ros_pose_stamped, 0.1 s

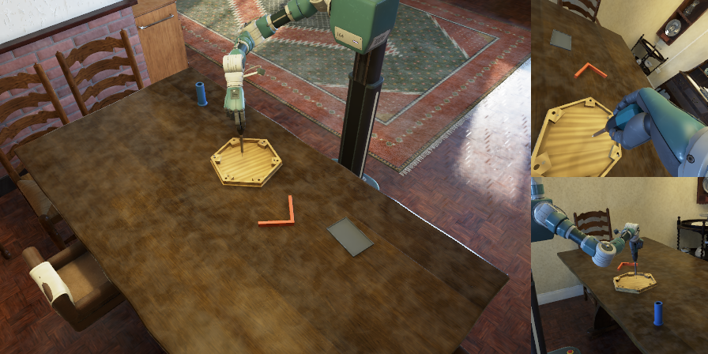R 577 -94 976, 2 8 -100, 69 72 8, 25, tips 15 26 124, 23 64 125, 6 67 125, -10 43 56, -22 42 51. Base. Camera 1360 918 2011, -46 -52 -72, -73 68 -2
pose: {position: {x: 0.5767, y: -0.0943, z: 0.9762}, orientation: {x: -0.370, y: -0.928, z: -0.043, w: 0.006}}
gripper: {position: 0.0247}
thumb: {thumb_x: 0.0150, thumb_y: 0.0257, thumb_z: 0.1239}
index: {index_x: 0.0234, index_y: 0.0638, index_z: 0.1250}
middle: {middle_x: 0.0062, middle_y: 0.0671, middle_z: 0.1248}
ring: {ring_x: -0.0099, ring_y: 0.0434, ring_z: 0.0558}
little: {little_x: -0.0219, little_y: 0.0420, little_z: 0.0506}
base: {forward: 0.0000, left: 0.0000, turn_left: 0.000}

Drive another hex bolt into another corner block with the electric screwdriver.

pose: {position: {x: 0.6005, y: -0.1195, z: 0.9764}, orientation: {x: -0.334, y: -0.942, z: -0.039, w: 0.010}}
gripper: {position: 0.0103}
thumb: {thumb_x: 0.0163, thumb_y: 0.0546, thumb_z: 0.1129}
index: {index_x: 0.0218, index_y: 0.0527, index_z: 0.1209}
middle: {middle_x: 0.0057, middle_y: 0.0494, middle_z: 0.1168}
ring: {ring_x: -0.0099, ring_y: 0.0434, ring_z: 0.0556}
little: {little_x: -0.0215, little_y: 0.0420, little_z: 0.0506}
